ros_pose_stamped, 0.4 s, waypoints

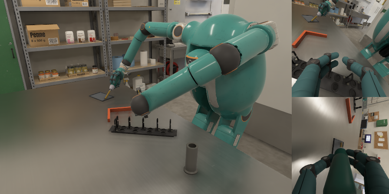R 362 -560 824, 71 55 -45, 35 28 89, 26, tips 0 -22 145, 12 21 146, -12 21 146. L 439 -11 865, -52 -71 -47, -85 47 23, 8, tips 0 13 146, 12 -12 147, -12 -12 147. Base. Camera 889 732 1259, -48 -80 -36, -85 52 -2
right_pose: {position: {x: 0.3616, y: -0.5602, z: 0.8243}, orientation: {x: 0.374, y: 0.764, z: 0.471, w: 0.232}}
right_gripper: {position: 0.0264}
right_thumb: {thumb_x: 0.0000, thumb_y: -0.0224, thumb_z: 0.1454}
right_index: {index_x: 0.0115, index_y: 0.0212, index_z: 0.1456}
right_middle: {middle_x: -0.0115, middle_y: 0.0210, middle_z: 0.1457}
left_pose: {position: {x: 0.4392, y: -0.0112, z: 0.8646}, orientation: {x: 0.486, y: -0.706, z: 0.171, w: 0.486}}
left_gripper: {position: 0.0080}
left_thumb: {thumb_x: 0.0000, thumb_y: 0.0131, thumb_z: 0.1456}
left_index: {index_x: 0.0115, index_y: -0.0117, index_z: 0.1467}
left_middle: {middle_x: -0.0115, middle_y: -0.0123, middle_z: 0.1466}
base: {forward: 0.0000, left: 0.0000, turn_left: 0.000}

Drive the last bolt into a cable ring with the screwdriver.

right_pose: {position: {x: 0.3686, y: -0.5516, z: 0.8228}, orientation: {x: 0.374, y: 0.764, z: 0.471, w: 0.233}}
right_gripper: {position: 0.0117}
right_thumb: {thumb_x: 0.0000, thumb_y: 0.0056, thumb_z: 0.1325}
right_index: {index_x: 0.0115, index_y: 0.0011, index_z: 0.1386}
right_middle: {middle_x: -0.0115, middle_y: -0.0003, middle_z: 0.1371}
left_pose: {position: {x: 0.4391, y: -0.0111, z: 0.8647}, orientation: {x: 0.485, y: -0.706, z: 0.172, w: 0.486}}
left_gripper: {position: 0.0082}
left_thumb: {thumb_x: 0.0000, thumb_y: 0.0133, thumb_z: 0.1457}
left_index: {index_x: 0.0115, index_y: -0.0118, index_z: 0.1470}
left_middle: {middle_x: -0.0115, middle_y: -0.0121, middle_z: 0.1472}
base: {forward: 0.0000, left: 0.0001, turn_left: 0.000}
